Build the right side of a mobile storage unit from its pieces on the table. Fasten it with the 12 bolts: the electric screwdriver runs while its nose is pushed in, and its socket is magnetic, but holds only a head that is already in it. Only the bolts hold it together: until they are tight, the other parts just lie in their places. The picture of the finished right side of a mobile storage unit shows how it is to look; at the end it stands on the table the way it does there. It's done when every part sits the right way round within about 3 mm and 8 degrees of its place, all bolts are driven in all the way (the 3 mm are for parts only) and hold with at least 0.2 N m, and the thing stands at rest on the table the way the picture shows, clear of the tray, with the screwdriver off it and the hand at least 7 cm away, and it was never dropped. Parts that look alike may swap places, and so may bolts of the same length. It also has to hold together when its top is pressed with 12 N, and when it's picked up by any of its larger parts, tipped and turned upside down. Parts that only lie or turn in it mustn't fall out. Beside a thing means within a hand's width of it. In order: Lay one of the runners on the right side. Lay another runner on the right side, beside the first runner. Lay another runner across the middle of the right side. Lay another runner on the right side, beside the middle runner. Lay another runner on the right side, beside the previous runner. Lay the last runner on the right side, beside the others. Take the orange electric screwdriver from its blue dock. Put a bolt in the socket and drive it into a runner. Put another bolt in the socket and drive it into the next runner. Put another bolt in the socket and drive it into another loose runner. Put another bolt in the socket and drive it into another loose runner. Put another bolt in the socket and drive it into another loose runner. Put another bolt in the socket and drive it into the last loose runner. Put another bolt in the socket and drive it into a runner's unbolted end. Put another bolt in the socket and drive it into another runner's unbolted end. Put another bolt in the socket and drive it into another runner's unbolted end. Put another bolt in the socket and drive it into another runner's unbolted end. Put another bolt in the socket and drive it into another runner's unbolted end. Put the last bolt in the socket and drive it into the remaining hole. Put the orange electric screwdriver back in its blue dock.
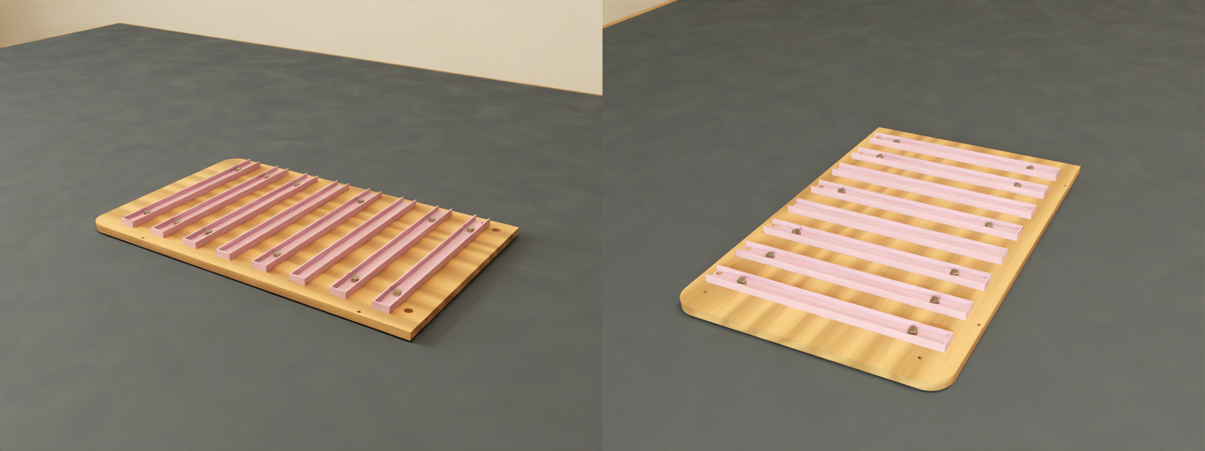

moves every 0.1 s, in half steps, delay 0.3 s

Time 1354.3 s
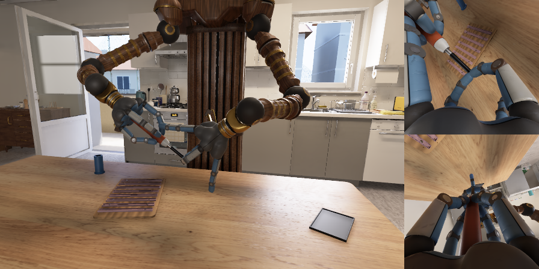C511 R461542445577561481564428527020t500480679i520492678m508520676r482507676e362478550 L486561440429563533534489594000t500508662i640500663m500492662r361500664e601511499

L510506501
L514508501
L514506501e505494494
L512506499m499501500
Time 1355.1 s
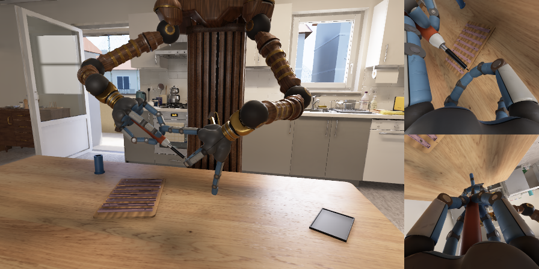C511 R461542445577561481564428527020t500480679i520492678m508520676r482507676e362478550 L489564439429563533534489594000t500507662i640500663m500492662r361500664e602511499

hold
hold
hold
hold
hold
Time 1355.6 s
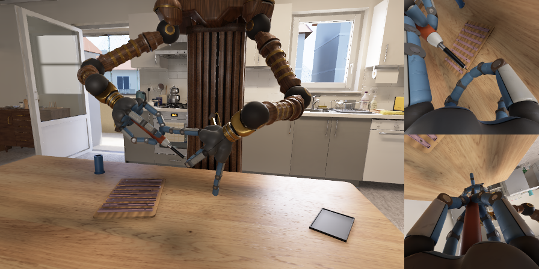C511 R461542445577561481564428527020t500480679i520492678m508520676r482507676e362478550 L489564439429563533534489594000t500507662i640500663m500492662r361500664e602511499

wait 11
R500496502 L502498500
R495492506500500502500 L510498499
R491492511499500506500 L523498494
R492502527501498516500e483462490 L543496488498500496500
R494514542502496526500 L564496482497500492500
R494518548501494534500 L580498479495498488500
R493518552503492536500e483424464 L588500480494498481500i505500496r495500496e543476494
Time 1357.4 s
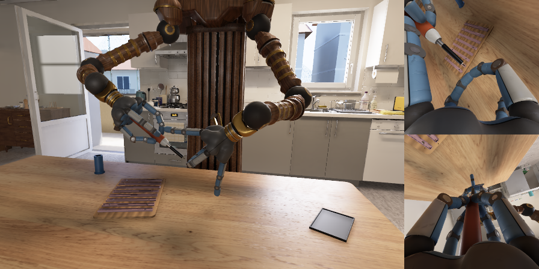C511 R460542446575564481566430527020t500480679i520492678m508520676r482507676e360474551 L492564438430563532534489594000t500507662i640500663m500492662r361500664e605510500

R493516552503492536500 L592502480492500479500t500502500m500499500
R495518552505492537500 L594502478492500479500t500503500m500497500r495500496
R495520552505492537500 L594506480492498477500t500507501i505500496m500493501r496500496e541474496
R498522550505492537500 L596506478492498477500t500503501m500496501r497500497
